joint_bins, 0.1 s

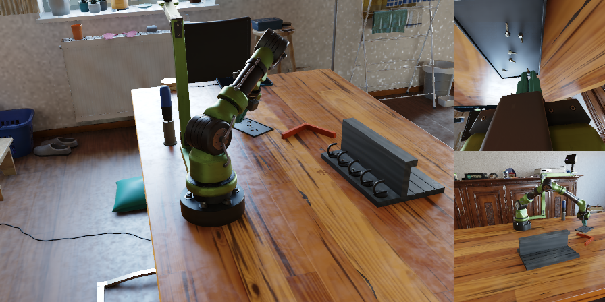R joints -33 55 42 84 -25 43 115, 198 520 794, -24 40 -89, -85 -52 0, 6. Camera -171 -1057 1447, 18 88 -44, 97 -22 -4

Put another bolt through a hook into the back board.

136 122 131 132 130 132 123 0
